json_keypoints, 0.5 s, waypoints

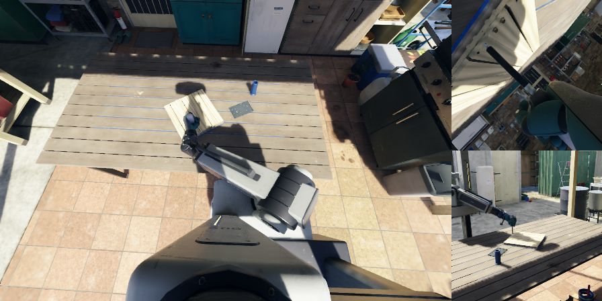R 511 345 146, 84 -54 -5, 52 83 -18, 0, tips 35 65 102, 18 32 74, 5 29 74, -8 26 69, -20 27 70. Base. Camera 9 174 884, 36 1 -93, 3 -100 0
{"arm": {"points": [409.7, 409.6, 152.4, 505.7, 337.0, 148.1, 516.1, 353.7, 144.4], "thumb": [35.3, 65.3, 101.8], "index": [18.5, 32.0, 74.4], "middle": [5.3, 29.0, 74.2], "ring": [-8.2, 26.0, 68.6], "little": [-19.5, 27.2, 70.1]}, "base": [0.0, 0.0, 0.000]}

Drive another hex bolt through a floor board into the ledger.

{"arm": {"points": [409.0, 408.6, 151.8, 504.8, 335.9, 146.8, 515.2, 352.6, 143.1], "thumb": [34.3, 67.3, 100.7], "index": [19.2, 31.5, 72.3], "middle": [5.3, 28.9, 74.6], "ring": [-9.2, 28.0, 51.8], "little": [-17.0, 27.2, 50.1]}, "base": [0.0, -0.1, 0.000]}
